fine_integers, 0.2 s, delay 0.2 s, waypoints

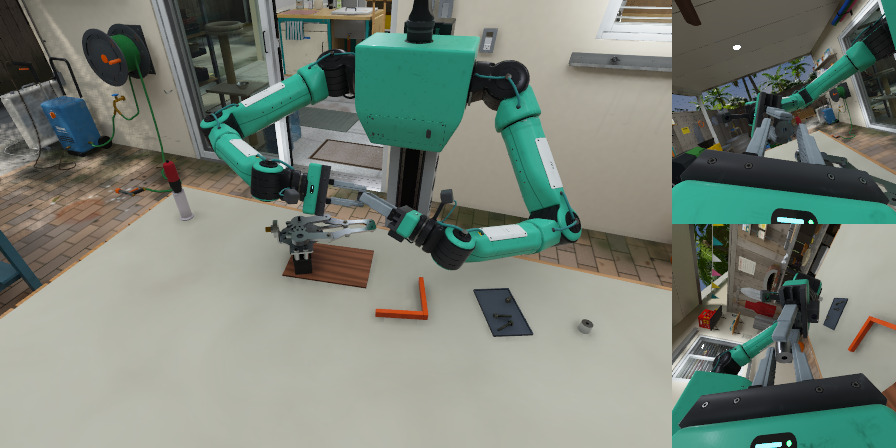R 536 -13 1073, -30 94 -17, 50 0 -87, 24. L 534 8 1070, -17 -94 29, -87 0 -50, 39. Base. Camera 1177 195 1510, -73 -31 -61, -37 93 -3
53637,-1306,107263,-16074,-6856,-1329,2376,53447,808,106950,6024,-13412,16410,3883,0,0,0

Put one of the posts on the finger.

53637,-1285,107270,-16076,-6856,-1329,1397,53461,849,106913,5981,-13307,16366,1388,-1,45,0
